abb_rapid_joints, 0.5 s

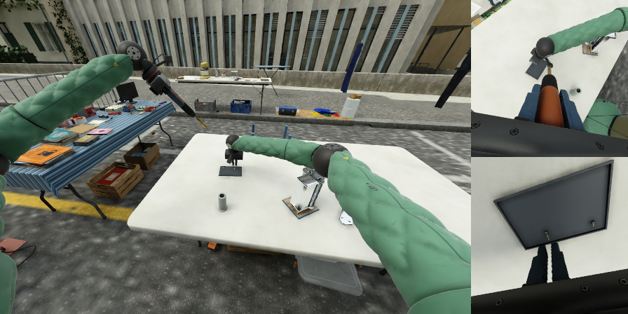R joints 83 4 -102 58 -105 66 -122, 986 141 40, 29 1 -96, -5 100 0, 8. L joints 86 62 -61 101 -71 81 -24, 794 344 484, 26 -55 -79, -90 -43 0, 29. Torso joints 651. Base. Camera 154 19 669, 82 11 -56, 14 -99 0
T_ROB_R: MoveAbsJ [83.1,3.9,-101.6,58.4,-104.9,65.8,-122.5], vmax, fine, tool0;
T_ROB_R: g_MoveTo 8.0;
T_ROB_L: MoveAbsJ [86.4,62.1,-61.0,100.7,-71.5,81.0,-23.6], vmax, fine, tool0;
T_ROB_L: g_MoveTo 29.5;
Set_torso [651.5];
Set_base [0.0,0.0,0.0];

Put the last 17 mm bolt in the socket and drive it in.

T_ROB_R: MoveAbsJ [82.2,3.5,-102.0,57.9,-105.4,65.2,-121.8], vmax, fine, tool0;
T_ROB_R: g_MoveTo 9.0;
T_ROB_L: MoveAbsJ [86.3,62.2,-60.9,100.7,-71.3,80.8,-23.7], vmax, fine, tool0;
T_ROB_L: g_MoveTo 0.0;
